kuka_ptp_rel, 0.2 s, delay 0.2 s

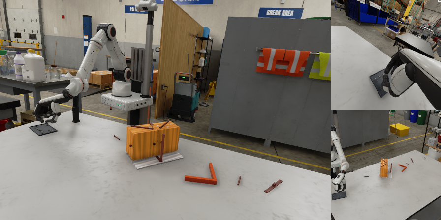R joints -16 30 117 104 -42 -15, 678 41 50, 30 6 -95, 54 -84 12, 0, tips 24 53 154, 26 81 157, 9 62 106, -14 57 94, -30 56 84. Torso joints 478. Base. Camera 1132 1136 503, -80 -52 -30, -56 82 10

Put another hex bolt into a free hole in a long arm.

PTP_REL {A1 1.63, A2 2.02, A3 -3.47, A4 9.40, A5 -3.07, A6 -1.94}
